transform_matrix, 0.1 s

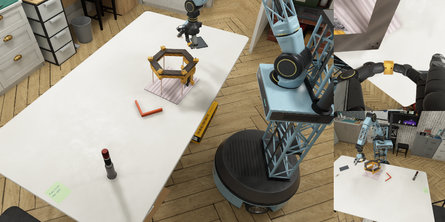R 560 -388 197, 2 -5 -100, 44 -90 5, 16, tips 0 -23 157, 30 115 166, 0 17 160, -30 110 168. Base. Camera 569 1095 1154, 6 -68 -73, -100 -10 0
matrix: 0.900 0.436 0.022 0.560 0.436 -0.899 -0.049 -0.388 -0.002 0.053 -0.999 0.197; gripper: 0.016; thumb: 0.000 -0.023 0.157; index: 0.030 0.115 0.166; middle: 0.000 0.017 0.160; ring: -0.030 0.110 0.168
base: 0.000 0.000 0.000

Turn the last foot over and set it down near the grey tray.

matrix: 0.987 0.163 0.007 0.534 0.163 -0.985 -0.053 -0.421 -0.002 0.053 -0.999 0.177; gripper: 0.002; thumb: 0.000 -0.021 0.157; index: 0.030 0.117 0.163; middle: 0.000 0.014 0.159; ring: -0.030 0.110 0.167
